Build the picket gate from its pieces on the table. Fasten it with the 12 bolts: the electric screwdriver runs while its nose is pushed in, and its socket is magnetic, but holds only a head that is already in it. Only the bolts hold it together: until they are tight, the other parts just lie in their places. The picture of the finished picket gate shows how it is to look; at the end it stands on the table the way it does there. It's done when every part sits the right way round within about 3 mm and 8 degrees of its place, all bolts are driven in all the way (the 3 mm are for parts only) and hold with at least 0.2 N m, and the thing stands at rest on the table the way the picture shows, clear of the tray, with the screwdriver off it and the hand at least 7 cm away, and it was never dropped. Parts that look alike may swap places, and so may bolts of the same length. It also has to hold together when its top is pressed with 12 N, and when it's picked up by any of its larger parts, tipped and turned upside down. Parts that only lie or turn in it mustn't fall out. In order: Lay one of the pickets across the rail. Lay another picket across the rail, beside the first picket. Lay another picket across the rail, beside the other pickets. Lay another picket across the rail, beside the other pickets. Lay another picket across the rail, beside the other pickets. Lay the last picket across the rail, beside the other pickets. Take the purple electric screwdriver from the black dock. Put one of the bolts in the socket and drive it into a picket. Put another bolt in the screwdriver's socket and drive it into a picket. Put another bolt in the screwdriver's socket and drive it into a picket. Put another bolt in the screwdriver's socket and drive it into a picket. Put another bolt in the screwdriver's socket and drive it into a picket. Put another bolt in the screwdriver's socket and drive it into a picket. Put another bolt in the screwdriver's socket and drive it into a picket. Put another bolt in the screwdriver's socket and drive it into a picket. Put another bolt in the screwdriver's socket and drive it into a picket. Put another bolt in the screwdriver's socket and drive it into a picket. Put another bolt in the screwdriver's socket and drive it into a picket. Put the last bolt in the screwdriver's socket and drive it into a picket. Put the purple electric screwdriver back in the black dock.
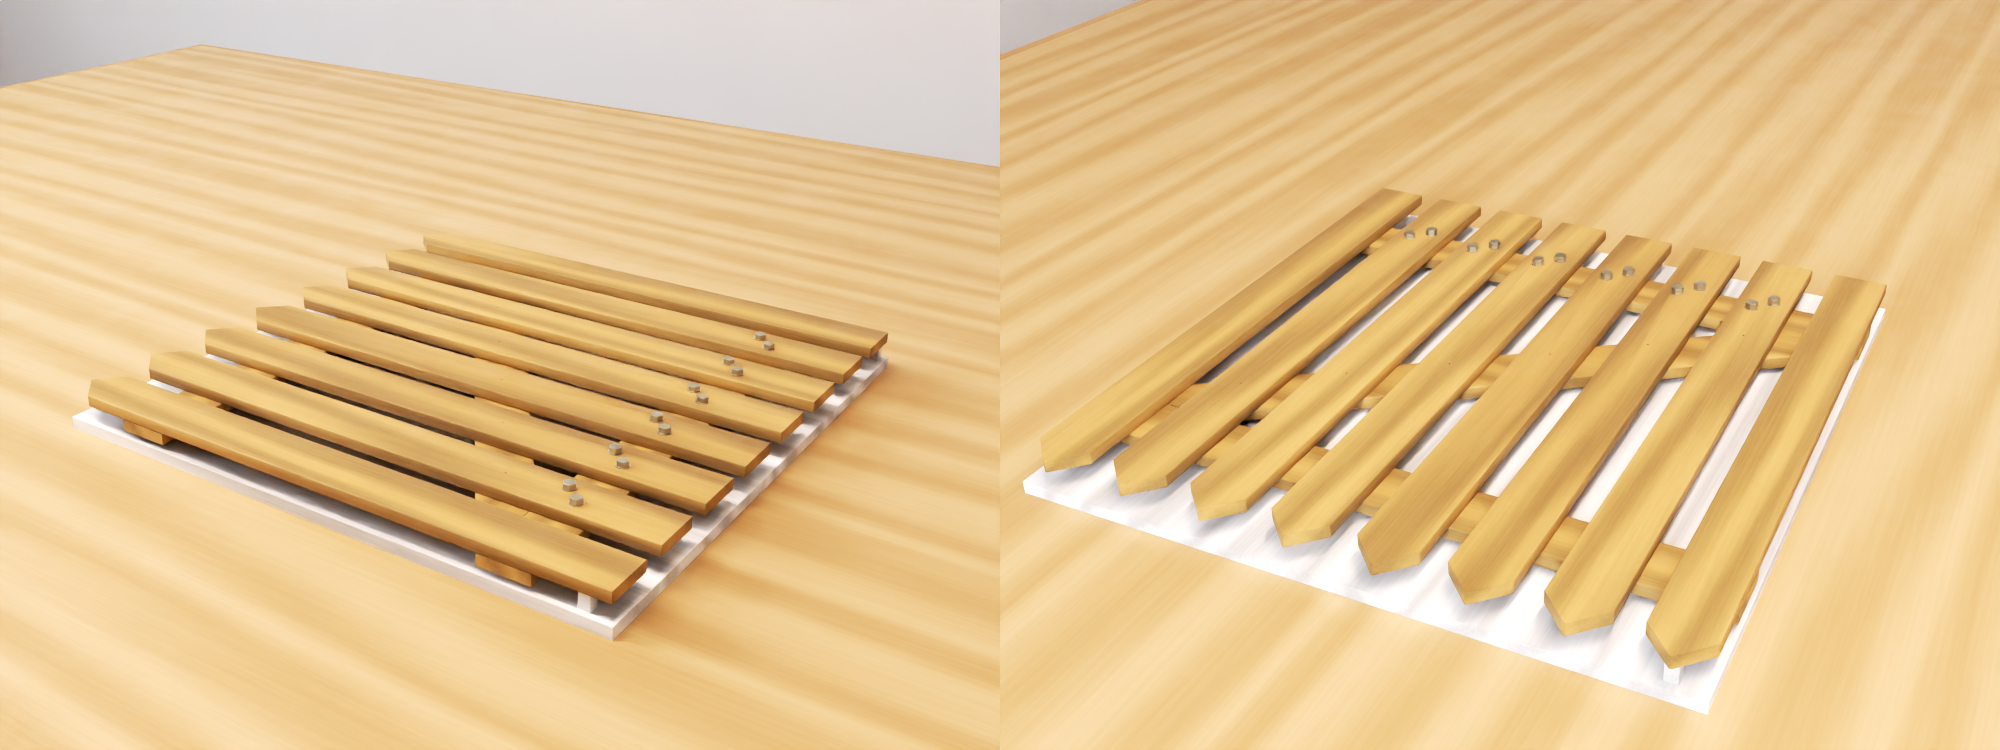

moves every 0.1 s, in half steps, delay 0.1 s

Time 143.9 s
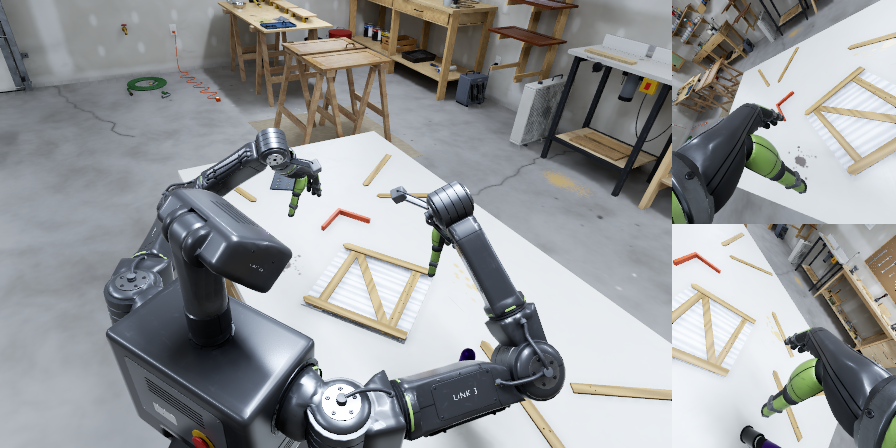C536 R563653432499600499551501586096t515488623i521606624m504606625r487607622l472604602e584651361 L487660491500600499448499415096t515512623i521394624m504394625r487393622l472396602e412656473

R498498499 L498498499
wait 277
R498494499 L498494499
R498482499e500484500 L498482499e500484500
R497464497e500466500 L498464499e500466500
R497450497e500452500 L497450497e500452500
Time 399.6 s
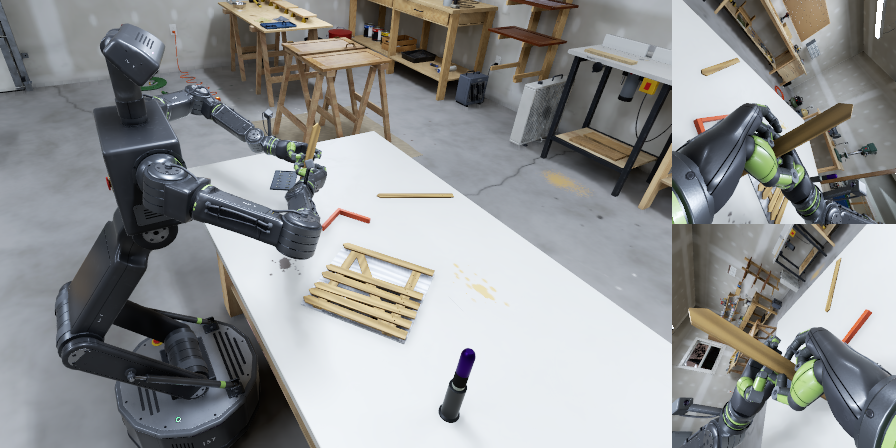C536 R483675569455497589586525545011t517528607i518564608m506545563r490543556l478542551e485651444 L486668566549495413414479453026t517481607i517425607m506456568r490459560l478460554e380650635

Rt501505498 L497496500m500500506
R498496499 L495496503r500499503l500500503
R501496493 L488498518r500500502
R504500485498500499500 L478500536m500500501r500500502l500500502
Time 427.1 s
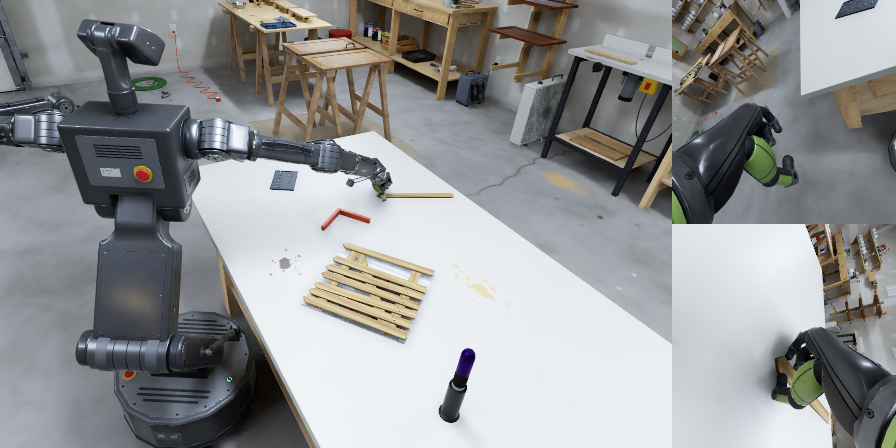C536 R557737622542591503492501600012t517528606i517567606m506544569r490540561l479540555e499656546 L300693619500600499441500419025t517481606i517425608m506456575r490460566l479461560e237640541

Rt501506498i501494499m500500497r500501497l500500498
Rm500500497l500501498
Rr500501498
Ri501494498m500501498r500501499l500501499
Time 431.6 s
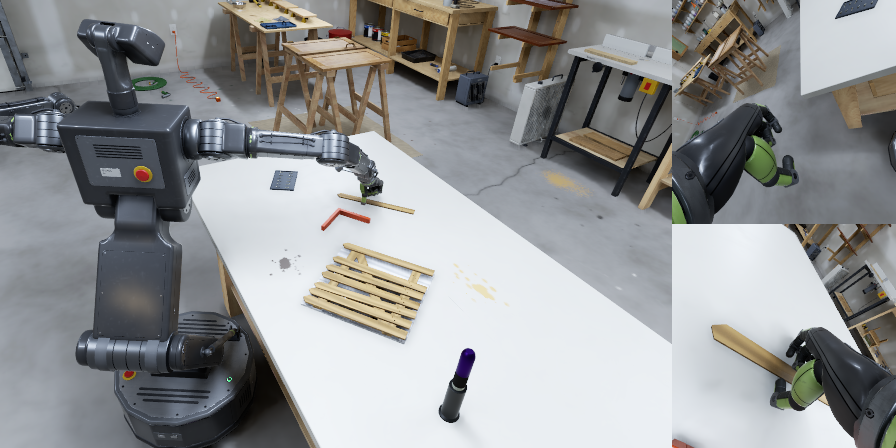C536 R540735610501600499536501593022t516521606i517573607m506543574r490540566l478539559e503643533 L300693619500600499441500419025t517481606i517425608m506456575r490460566l479461560e237640541

hold
hold
hold
hold
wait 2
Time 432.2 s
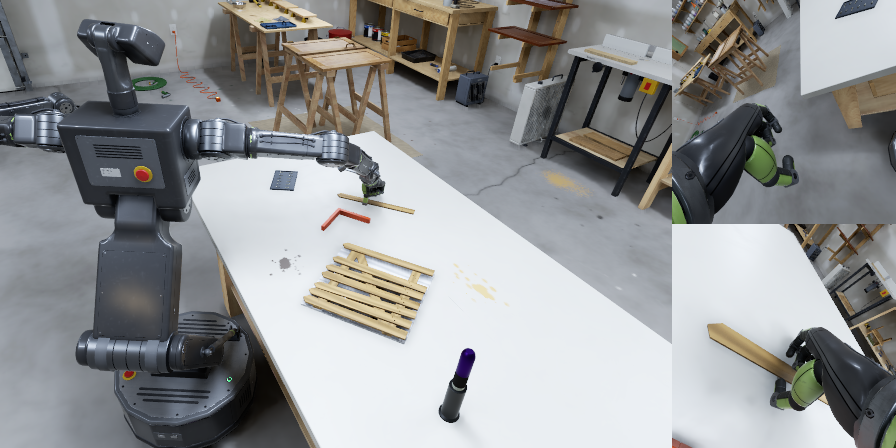C536 R540735610500600499535501594022t516521606i517573607m506543574r490540566l478539559e503643533 L300693619500600499441500419025t517481606i517425608m506456575r490460566l479461560e237640541

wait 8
R501498498
R503502500502498501500
R503506500502496501500
R501508498
R500506500
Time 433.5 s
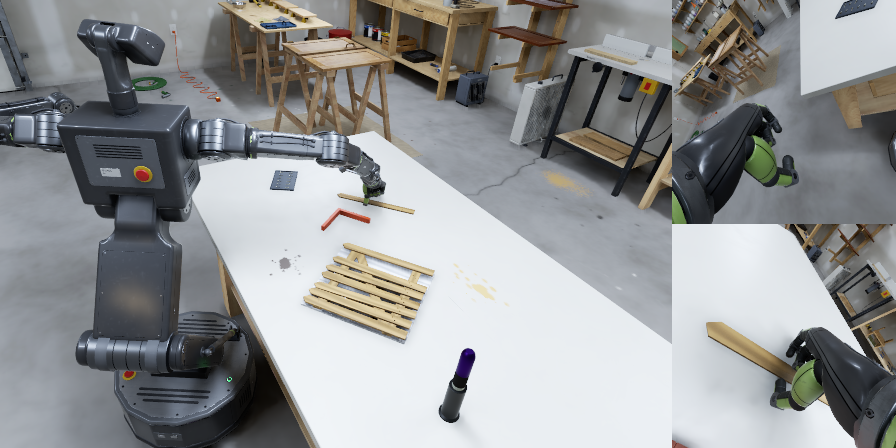C536 R541735610499600500534501594022t516521606i517573607m506543574r490540566l478539559e503644534 L300693619500600499441500419025t517481606i517425608m506456575r490460566l479461560e237640541

R497508500
R498508499
R500508500
R500506500
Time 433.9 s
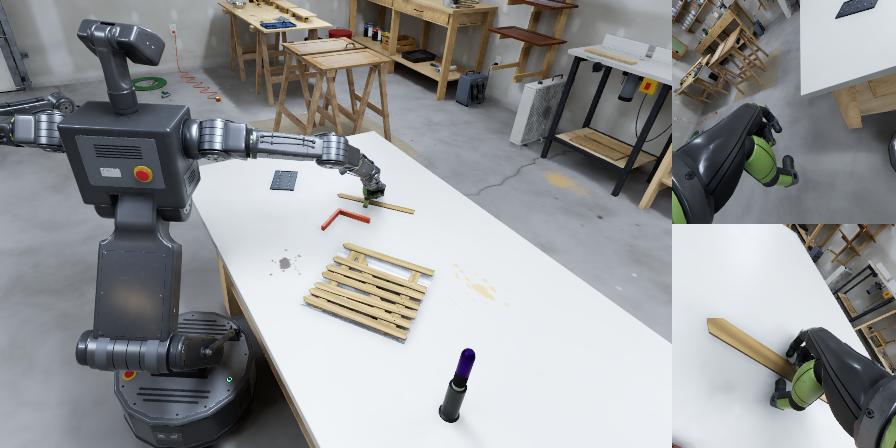C536 R541738610499600500534500594022t516521606i517573607m506543574r490540566l478539559e503646535 L300693619500600499441500419025t517481606i517425608m506456575r490460566l479461560e237640541

R498498499
Ri499501501
hold
hold
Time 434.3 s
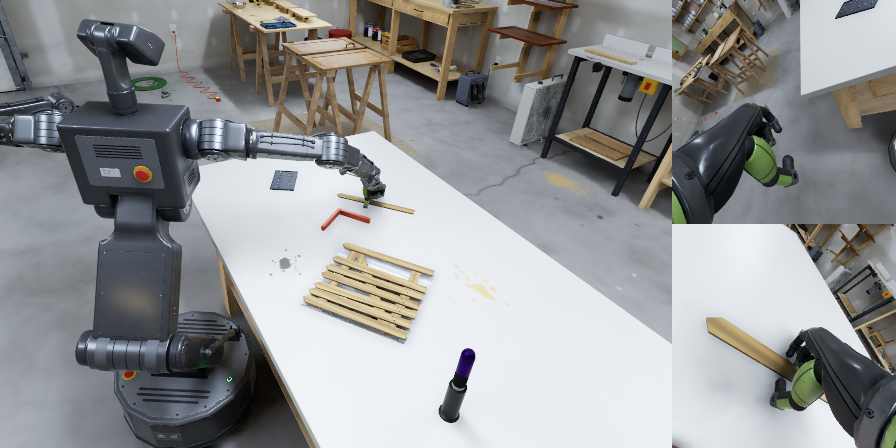C536 R541738610499600500534500594022t516521606i517573607m506543574r490540566l478539559e503646535 L300693619500600499441500419025t517481606i517425608m506456575r490460566l479461560e237640541

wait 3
Rt500501500i500500501
Rt500504500i500497500m500500499r500500499l501500499
Rt501506499i501495499m500500497r500500497l501500497
Rt501506498i501494498
Rt501505499i501495499m500500497r500500497l500500497
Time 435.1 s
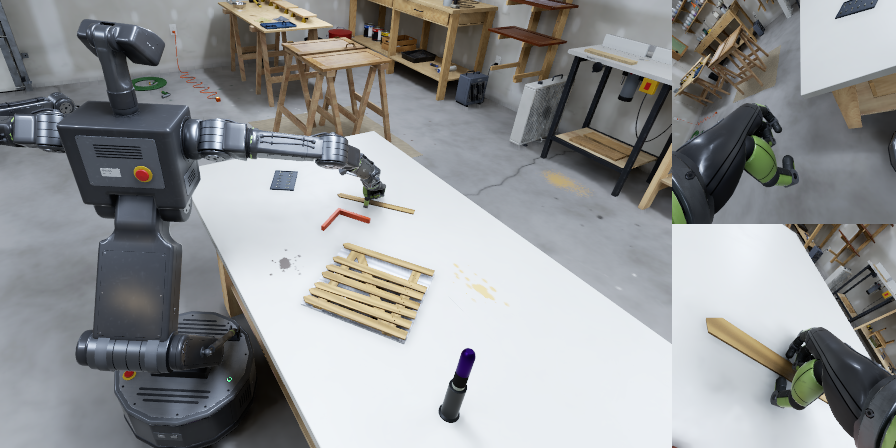C536 R541738610499600500534500594018t516524606i517570607m506543573r490540565l479539558e503646535 L300693619500600499441500419025t517481606i517425608m506456575r490460566l479461560e237640541

Rt500504499m500500497r500500497l500500498
R498500499t500502500m500500497r500500497l500500498
Rt500503500i500498500m500500497r500500497l500501498
R499502502m500500497r500500497l500501498
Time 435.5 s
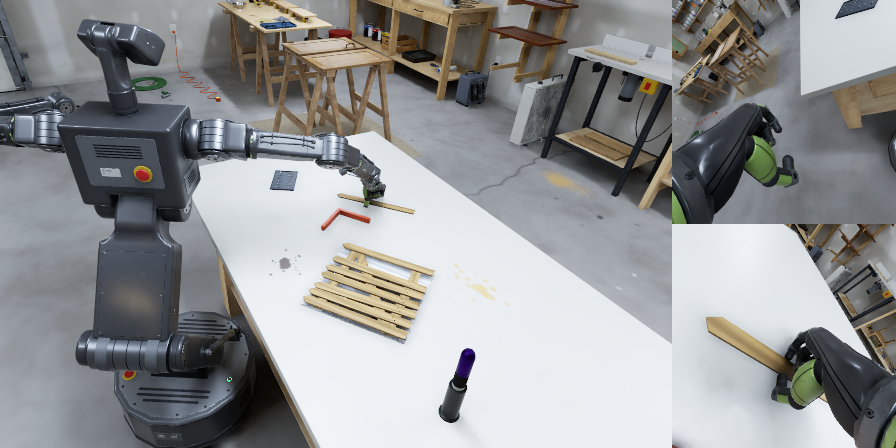C536 R541738610499600500534500594012t517528605i518567606m506543568r490540561l479540554e503646535 L300693619500600500441500419025t517481606i517425608m506456575r490460566l479461560e237640541

Rt501505499i501495499m500500497l500501498
R497504500m500500497r500501498l500501498
Ri501495499
R497504500m500501498l500501499
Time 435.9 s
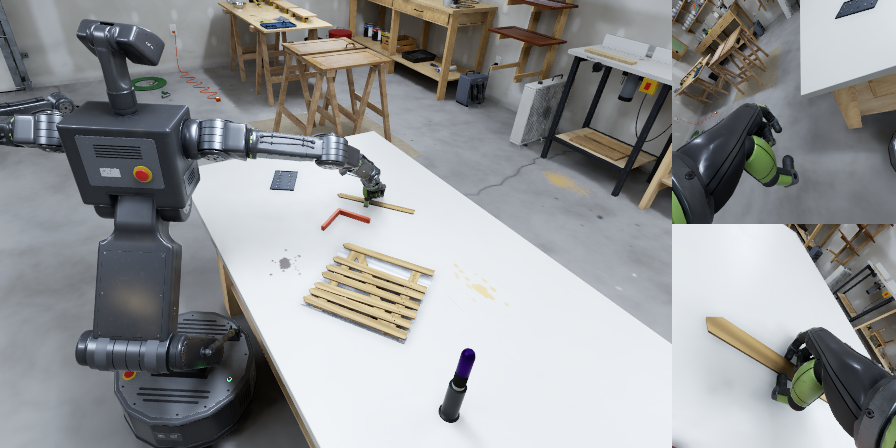C536 R541738610499600500534500594011t517528605i518566606m506543564r490540558l479541552e503646535 L299693619500600500441500419025t517481606i517425608m506456575r490460566l479461560e237640541

Rr499501499
Rm500501499
Rr500501499
Rr500502499
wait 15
R497500500
R497496500
R497484500t500506498i500494498
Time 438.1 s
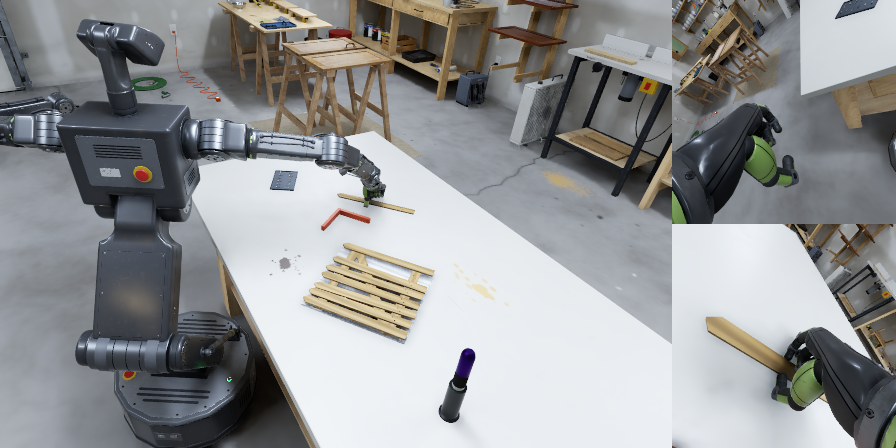C536 R541738610499600500534500594012t517528606i518566607m506545563r490543556l478542551e503646535 L299693619500600500441500419025t517481606i517425608m506456575r490460566l479461560e237640541

R494472501
R483460502501496498500
R462456505500490500500i501494498
R441458511500486500500
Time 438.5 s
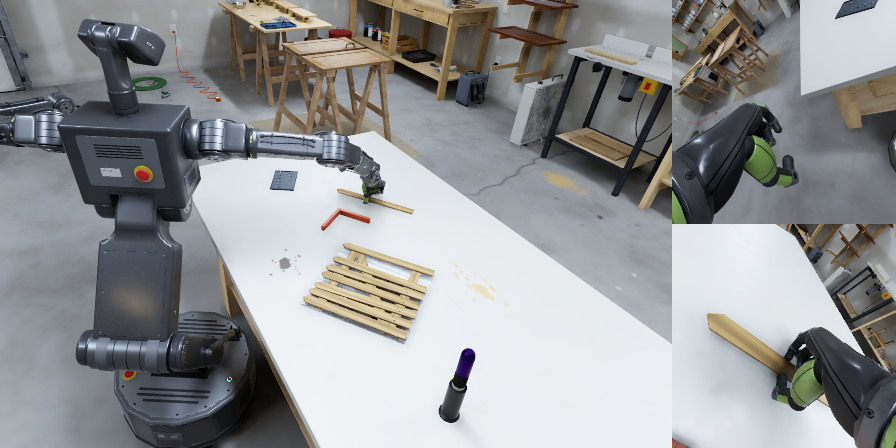C536 R539733611499600500533500595012t517528606i517566607m506545563r490543556l478542551e504643532 L300693619500600499441499419025t517481606i517425608m506456575r490460566l479461560e237640541

R421468518500482500500
R405480521500478500500
R400490521500476500500
R397494522500476500500
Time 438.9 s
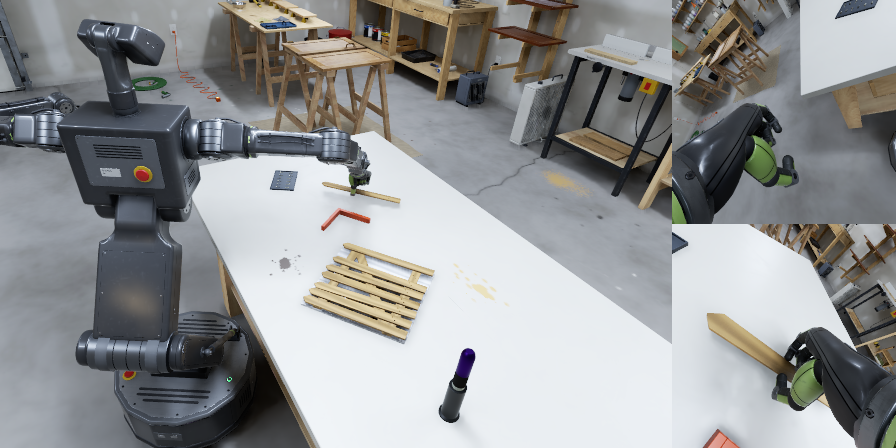C536 R521727614500600500518500598012t517528606i517566607m506545563r490543556l478542551e504638528 L300693619500600499441500419025t517481606i517425608m506456575r490460566l479461560e237640541

R400496521502476501500
R400494521500476503500
R400496518499476502500
R400496518500476500500
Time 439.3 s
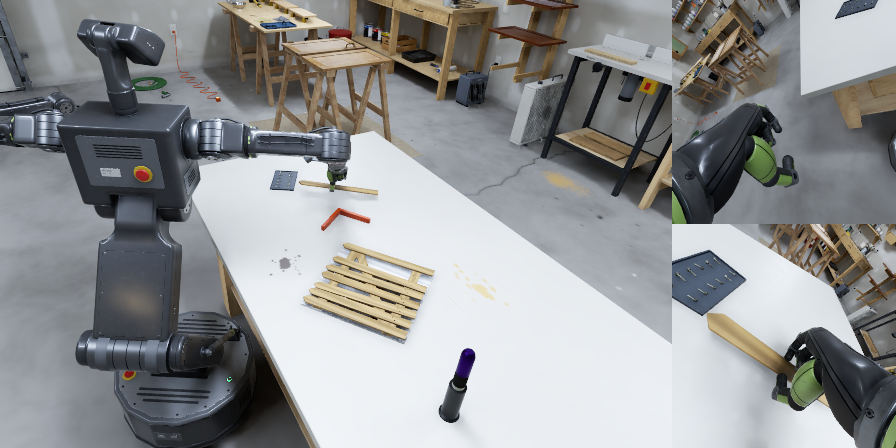C536 R500726619499600500500500600012t517528606i517566607m506545563r490543556l478542551e504639530 L300693619500600499441500419025t517481606i517425608m506456575r490460566l479461560e237640541

R401496520502476501500
R401496520500476503500
R401498520500476503500
R400498521502476501500
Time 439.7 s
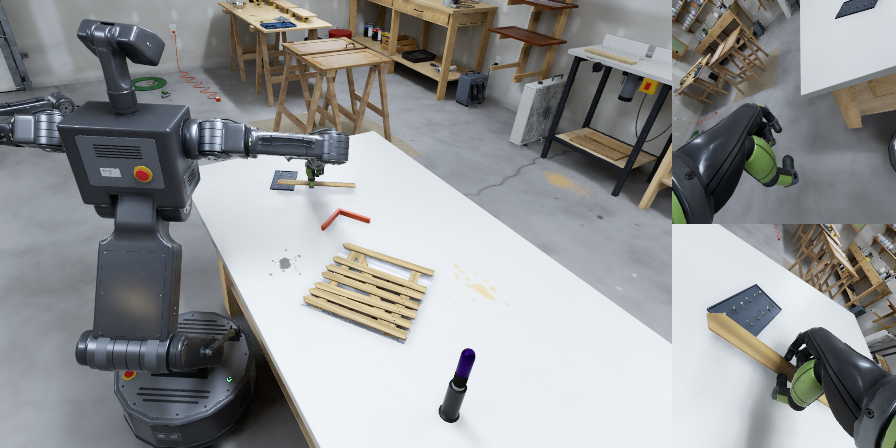C536 R478726623498600500482500598012t517528606i517566607m506545563r490543556l478542551e503644535 L299693619500600499441500419025t517481606i517425608m506456575r490460566l479461560e237640541

R401496520500476500500e491520542
R401496520500476500500
R404496519502476501500
R402498518502476501500
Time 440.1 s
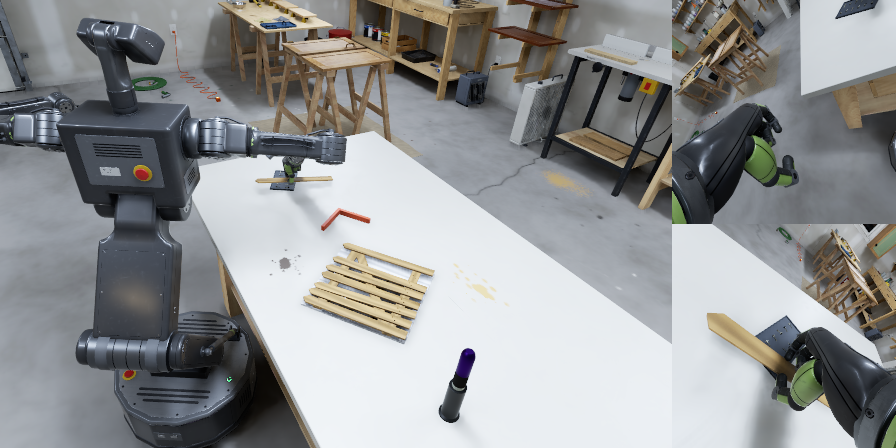C536 R457726627498600500465500594012t517528606i517566607m506545563r490543556l478542551e501649545 L299693619500600500441500419025t517481606i517425608m506456575r490460566l479461560e237639541

R404494519502476501500
R407494519500478500500e479524558
R412496519500478500500
R429496514500482500500
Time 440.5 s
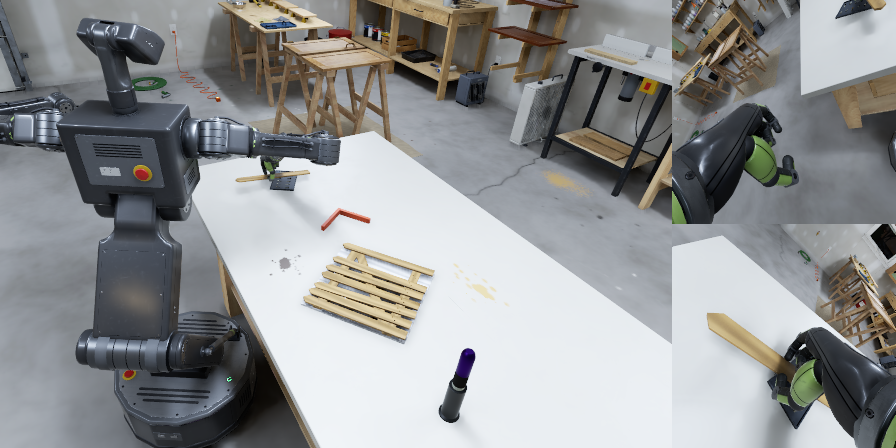C536 R439725631498600500451499587012t517528606i517566607m506545563r490543556l478542551e497653553 L299693619500600499441500419025t517481606i517425608m506456575r490460566l479461560e237640541

R448496509502488501500
R473498504502494501500
R490498500
hold
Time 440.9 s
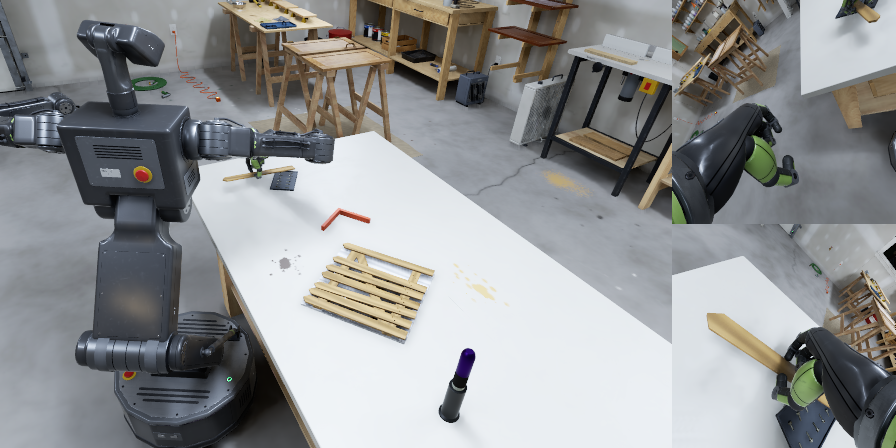C536 R427725633498600500443499582012t517528606i517566607m506545563r490543556l478542551e493656561 L299693619500600499441500419025t517481606i517425608m506456575r490460566l479461560e237640541

hold
hold
B500500499
B497498489
B493494473
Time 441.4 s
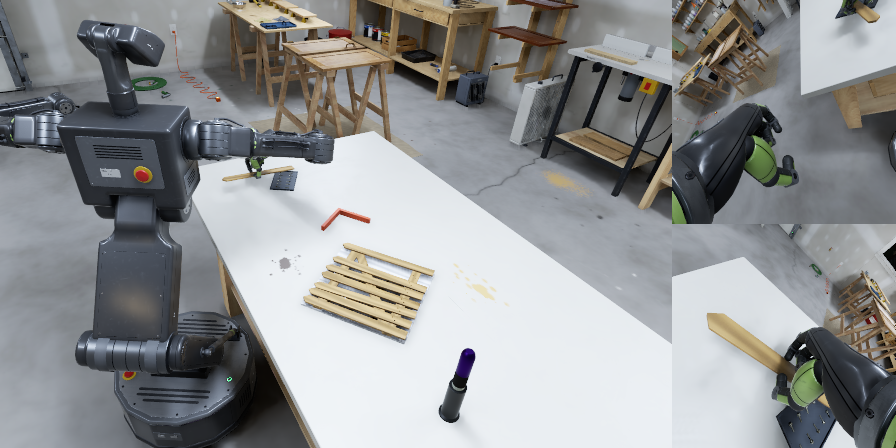C536 R427725633497600500443499582012t517528606i517566607m506545563r490543556l478542551e494656559 L300693619500600499441500420025t517481606i517425608m506456575r490460566l479461560e237640542

B489491456
B486489444
B483487436
B482487434
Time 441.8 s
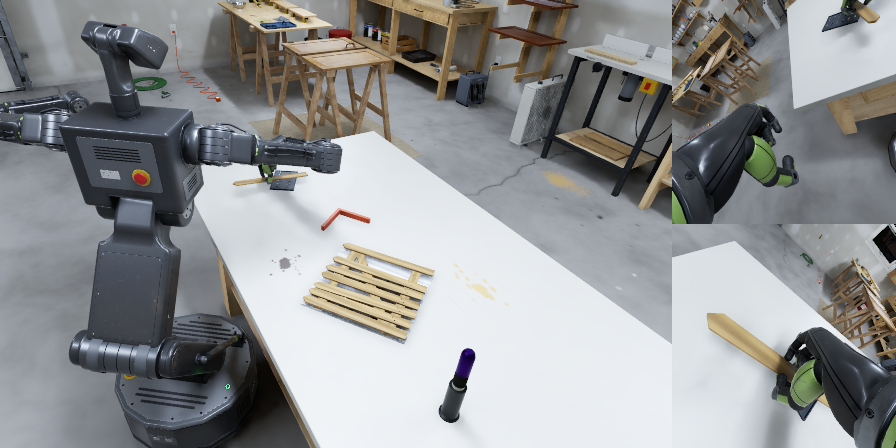C536 R443725621498600500453499588012t517528606i517566607m506545563r490543556l478542551e501656541 L315693622500600499432500427025t517481606i517425608m506456575r490460566l479461560e243640552

B483488437
B486489445
B490492458
B494495475
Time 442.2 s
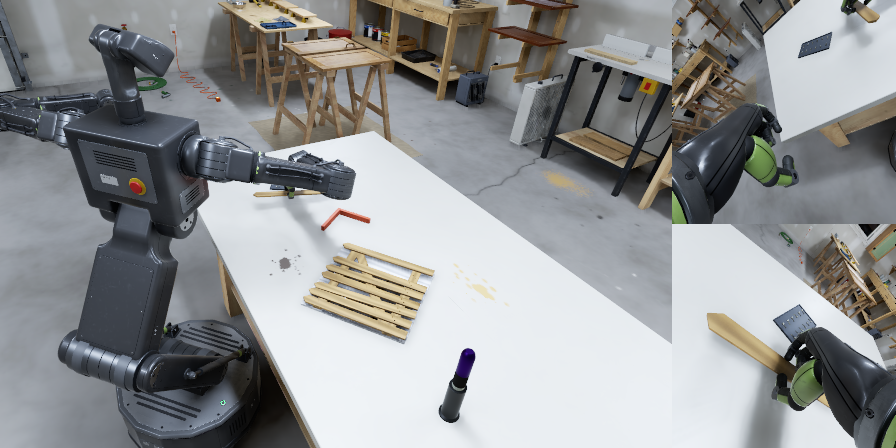C536 R468725596497600501471498596012t517528606i517566607m506545563r490543556l478542551e508656504 L342693623500600500418500442025t517481606i517425608m506456575r490460566l479461560e259641570

R499498502498500499500 B497498489
B498496487
B495492471
B492487454
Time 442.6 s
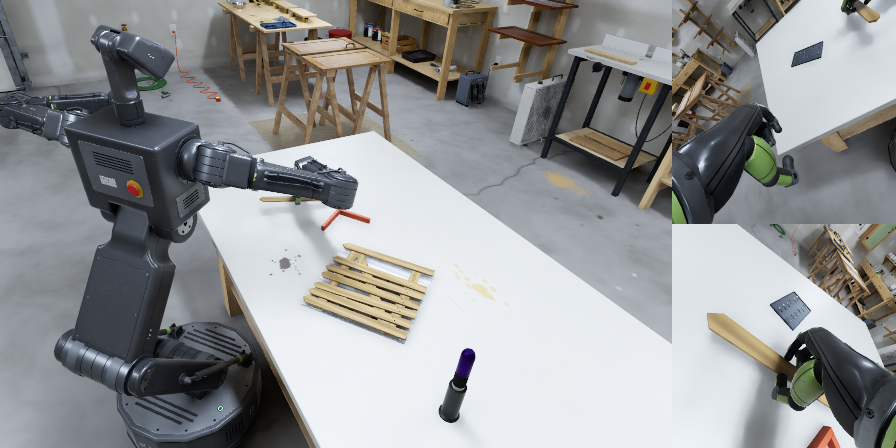C536 R473725590498600500477499597012t517528606i517566607m506545563r490543556l478542551e509656495 L349694623500600499415500447025t517481606i517425608m506456575r490460566l479461560e264640574

B490484442
B489482435
B488481433
B489483439
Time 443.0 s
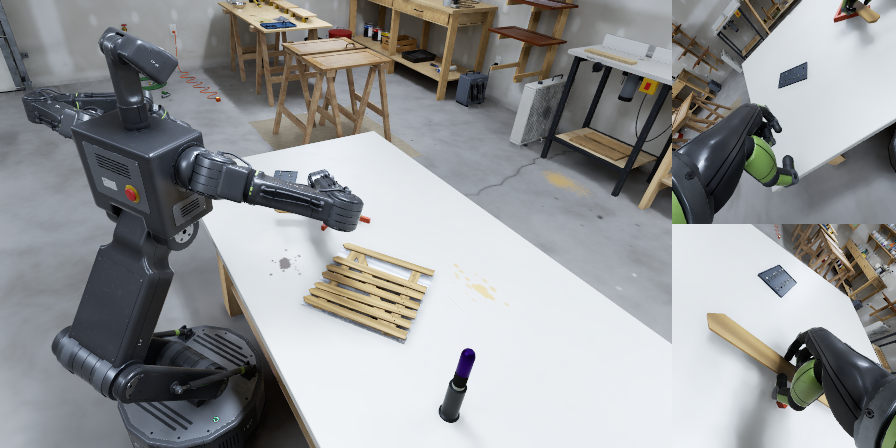C536 R492725564498600501494499600012t517528606i517566607m506545563r490543556l478542551e510656463 L376693619500600500407500462025t517481606i517425608m506456575r490460566l479461560e284640587

B491486448
B493490461
B496494478
B499497489
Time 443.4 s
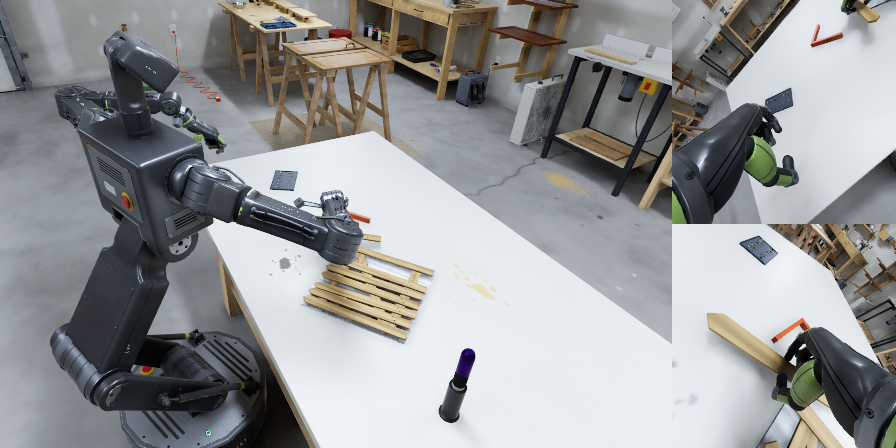C536 R503725541498600501508499600012t517528606i517566607m506545563r490543556l478542551e508656443 L396693612499600500403499476025t517481606i517425608m506456575r490460566l479461560e298641593

B499495484
B498490468
B497484452
B496481440
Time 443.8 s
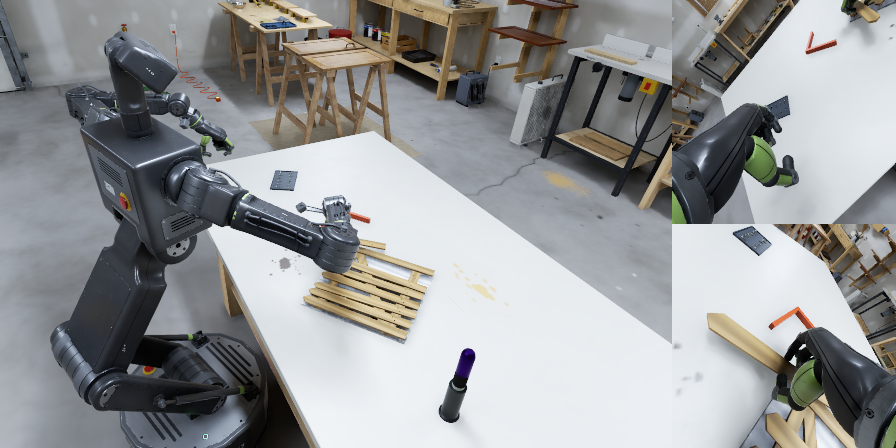C536 R506725535498600501513499599012t517528606i517566607m506545563r490543556l478542551e507656436 L403694611500600499402500481025t517481606i517425608m506456575r490460566l479461560e305640595

B495479434
B495479434
B496481440
B496484450
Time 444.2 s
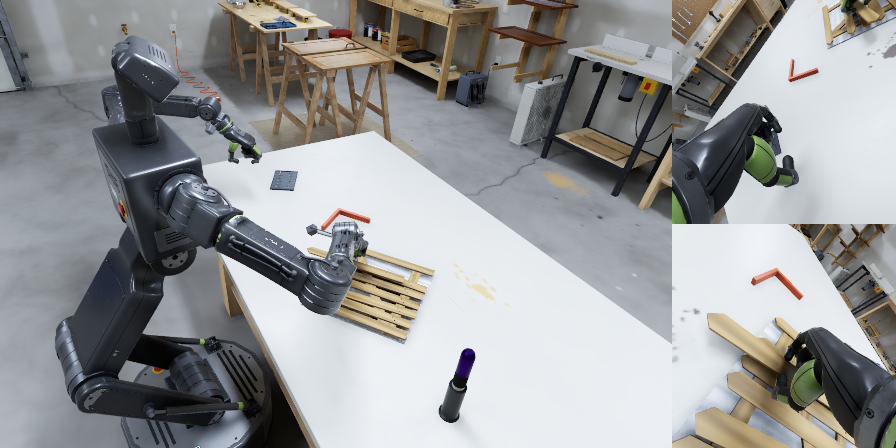C536 R518725502498600502532499595012t517528606i517566607m506545563r490543556l478542551e499656406 L431693597500600500400500500025t517481606i517425608m506456575r490460566l479461560e331640601

B497489465
B499495482
hold
hold
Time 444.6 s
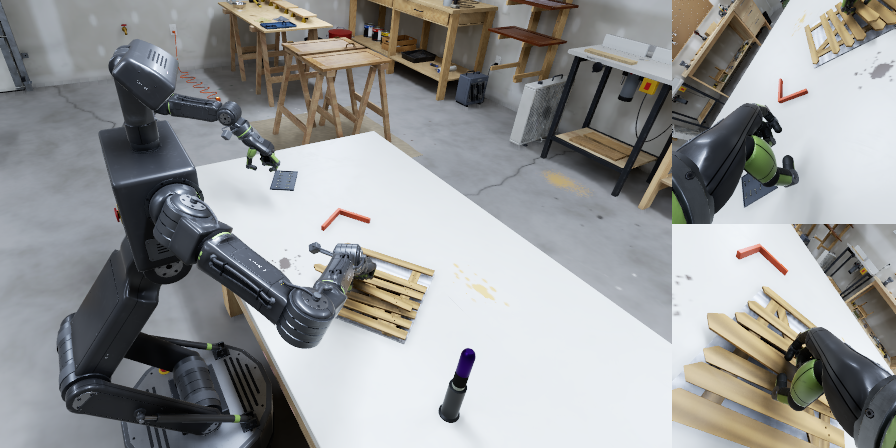C536 R522725483499600502542499591012t517528606i517566607m506545563r490543556l478542551e492656390 L445693586499600500401499511025t517481606i517425608m506456575r490460566l479461560e346641602

hold
hold
hold
hold
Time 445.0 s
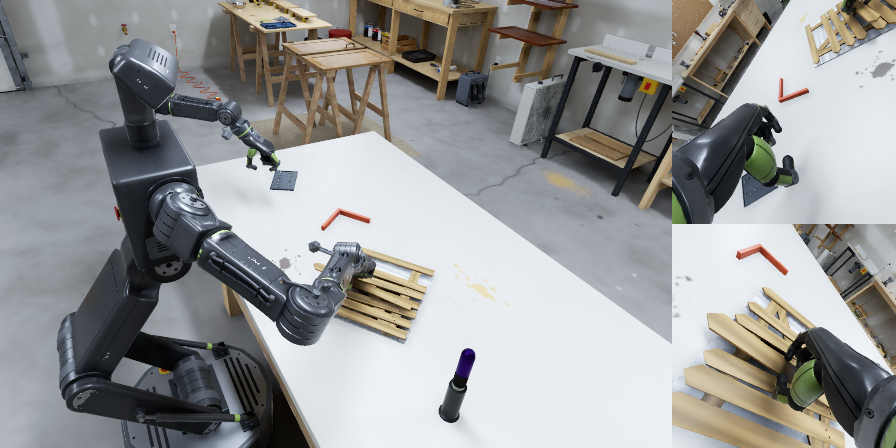C536 R522725484499600502542499591012t517528606i517566607m506545563r490543556l478542551e492656390 L445693588500600500401500510025t517481606i517425608m506456575r490460566l479461560e346640602

hold
hold
hold
hold
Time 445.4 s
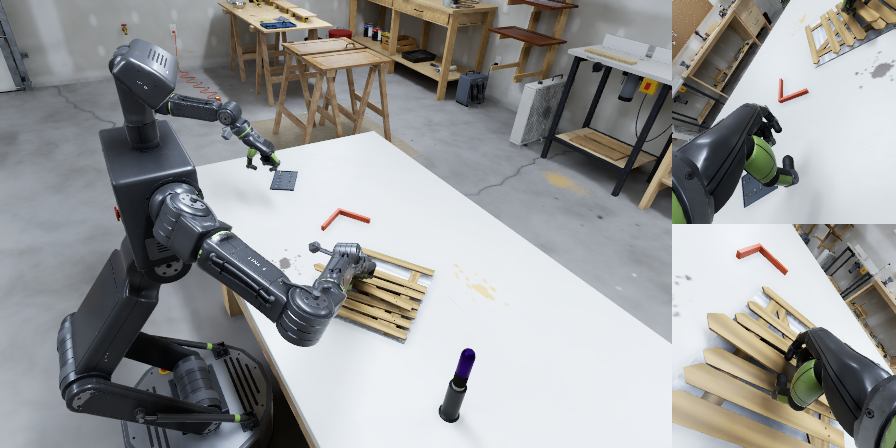C536 R522725484499600502542499591012t517528606i517566607m506545563r490543556l478542551e493656390 L445693587500600500401500510025t517481606i517425608m506456575r490460566l479461560e346641602

Rt500506498
hold
hold
hold
R502498504
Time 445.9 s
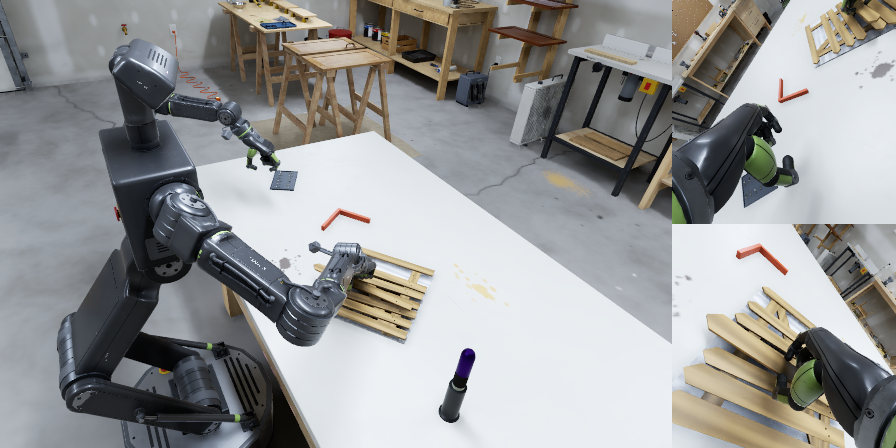C536 R522725484499600502542499591012t517528606i517566607m506545563r490543556l478542551e493656390 L445693587500600500401500510025t517481606i517425608m506456575r490460566l479461560e346641602

R509498518
R522498536
R536500560
R546502579
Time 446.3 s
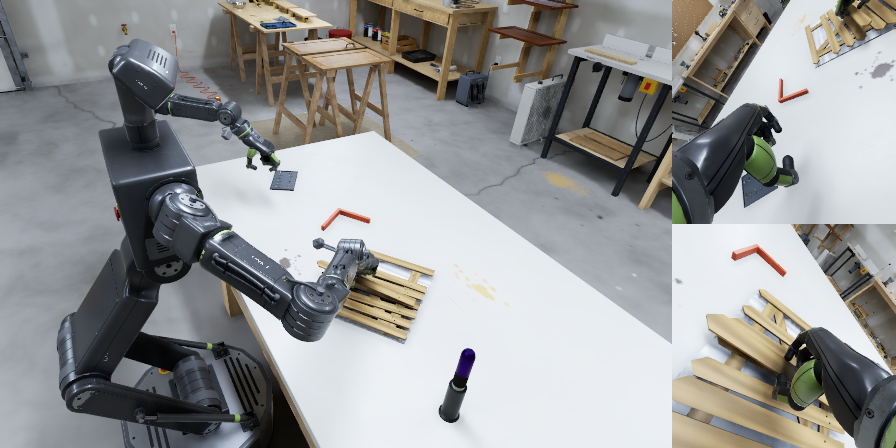C536 R526725492498600502542499591012t517528606i517566607m506545563r490543556l478542551e496659398 L445693587500600500401500510025t517481606i517425608m506456575r490460566l479461560e346641602

R550502590
R550502587
R545504578
R536506560
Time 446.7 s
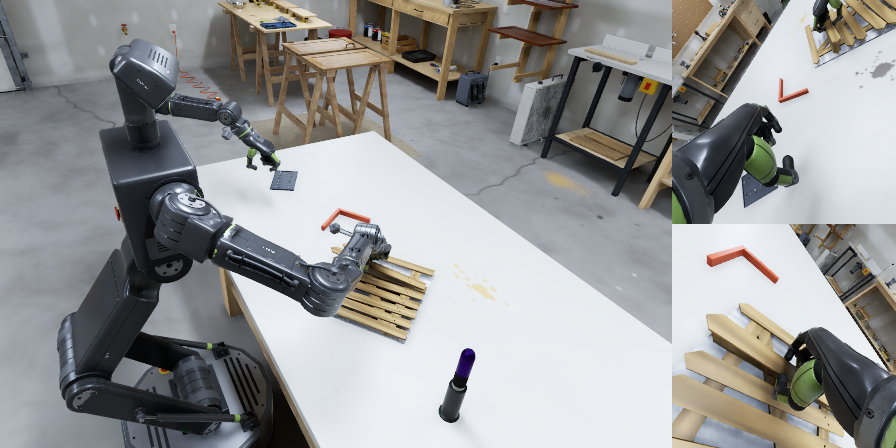C536 R536726509498600501542500591012t517528606i517566607m506545563r490543556l478542551e501662413 L445693588499600500401500510025t517481606i517425608m506456575r490460566l479461560e346641602

R522510536
R511512515
R504508501e501498508
R500504497
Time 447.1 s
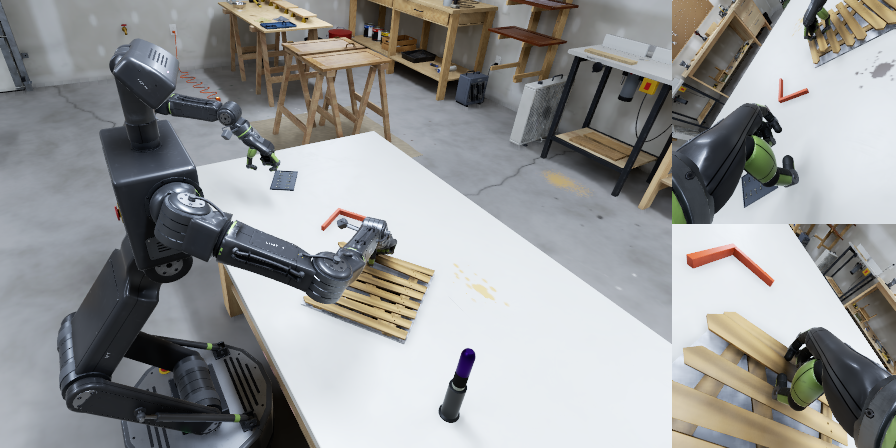C536 R540729516498600501542499591012t517528606i517566607m506545563r490543556l478542551e502664424 L445693588500600500401500510025t517481606i517425608m506456575r490460566l479461560e346640602

R500502497
hold
R500500497
hold
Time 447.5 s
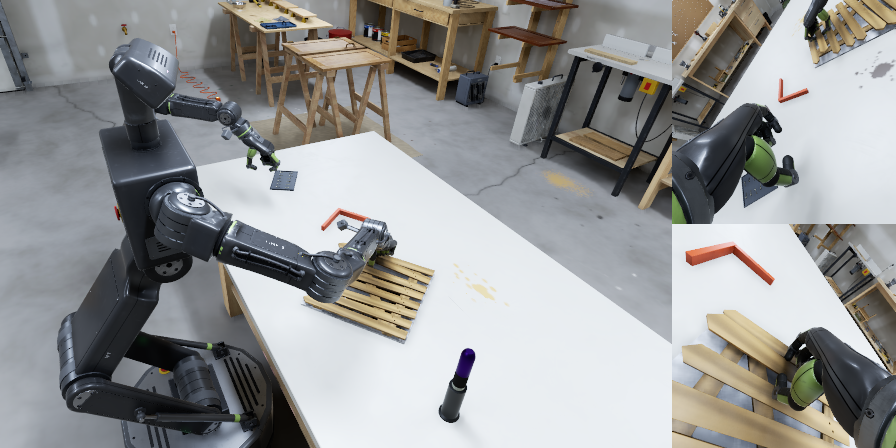C536 R540730516499600502542499591012t517528606i517566607m506545563r490543556l478542551e502664425 L445693588500600500401500510025t517481606i517425608m506456575r490460566l479461560e346640602

hold
R498498499
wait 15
Rt501506498
hold
hold
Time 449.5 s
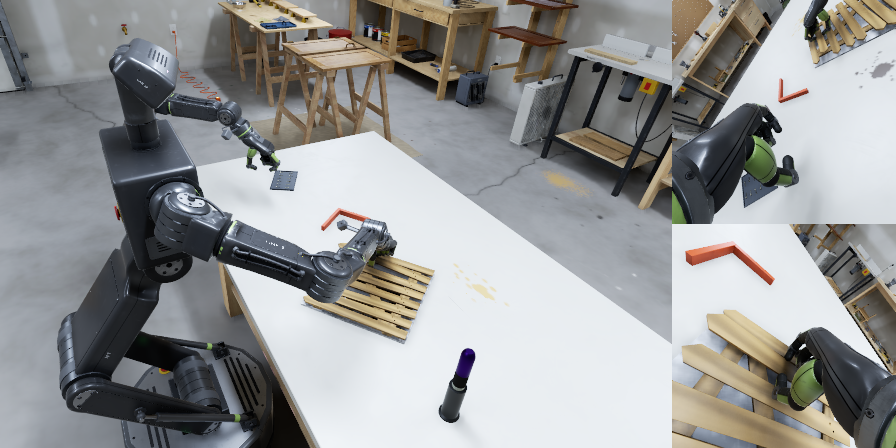C536 R540730516499600502542499591012t517528606i517566607m506545563r490543556l478542551e502664425 L445693588500600500401500510025t517481606i517425608m506456575r490460566l479461560e346640602

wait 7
Rt500506498
hold
hold
hold
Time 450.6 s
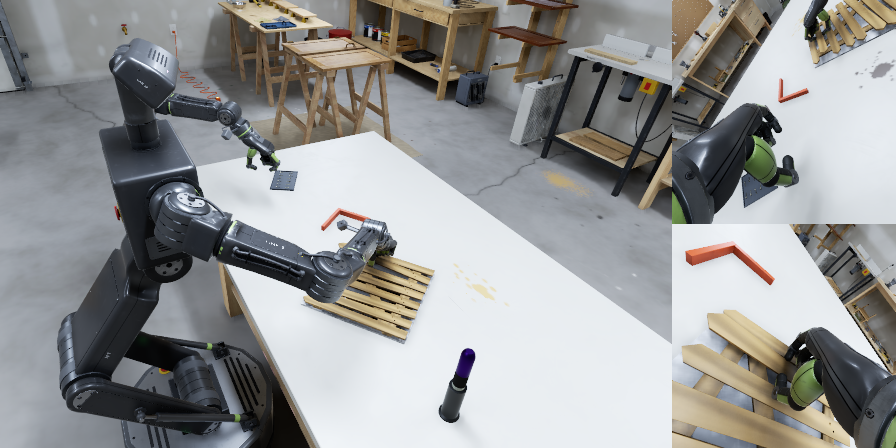C536 R540730516499600502542499591012t517528607i517566607m506545563r490543556l478542551e502664425 L445693588500600500401500510025t517481606i517425608m506456575r490460566l479461560e346640602

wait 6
R498500499498500496500
R498500499496500492500
R498500499495500491500
R500502497493502489500
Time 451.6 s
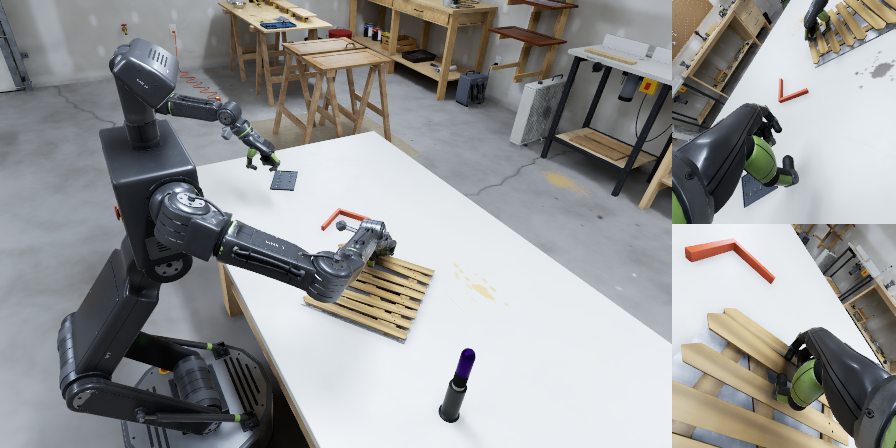C536 R540730516502600500542499591012t517528607i517566607m506545563r490543556l478542551e502664425 L445693588500600500401500510025t517481606i517425608m506456575r490460566l479461560e346640602

R498504499495502491500
R498504499
R498506499
R500504497t500504498i501496498
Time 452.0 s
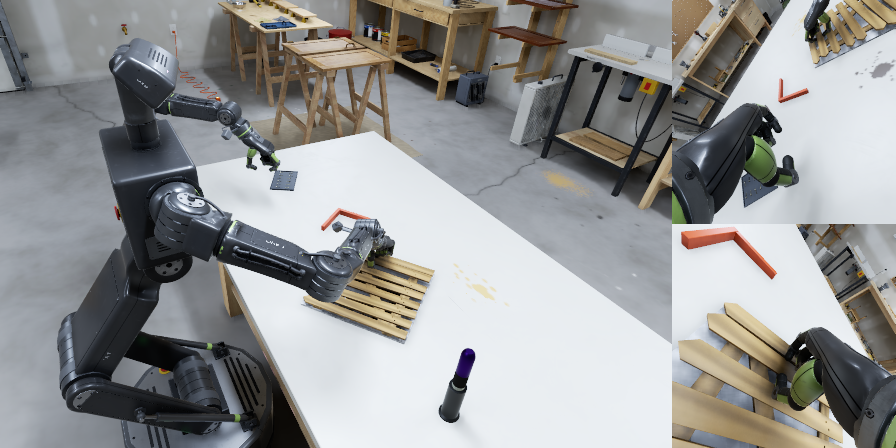C536 R540731516507600497543500590012t517528607i517566607m506545563r490543556l478542551e502664426 L445693588500600500401500510025t517481606i517425608m506456575r490460566l479461560e346640602

R500502497t500501500i500499500
Rt500498500i500502500
hold
Ri500501500m500500501
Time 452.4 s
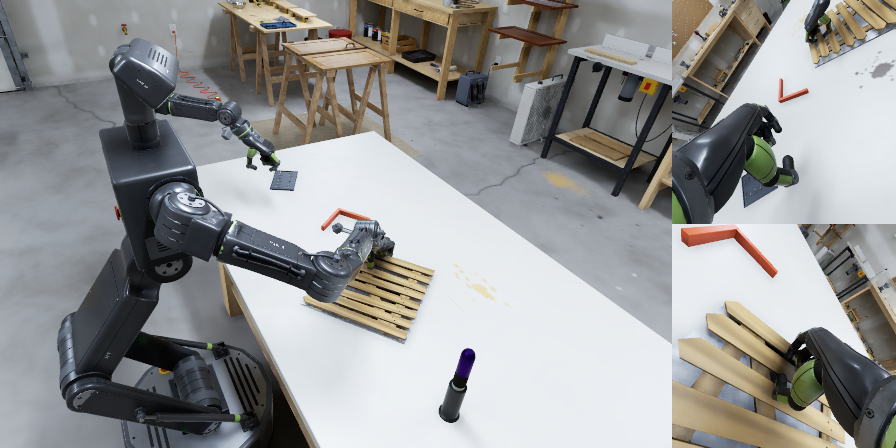C536 R541732516507600497543500590013t517527607i518566607m506545563r490543556l478542551e502665426 L445693588500600500401500510025t517481606i517425608m506456575r490460566l479461560e346640602

Rm500499505r500499502l500500503
Rt500497500i500503500m500500506r500498506l501498505
Rm500500506r500499504l500499503
Rm500500506r500497504l500498504
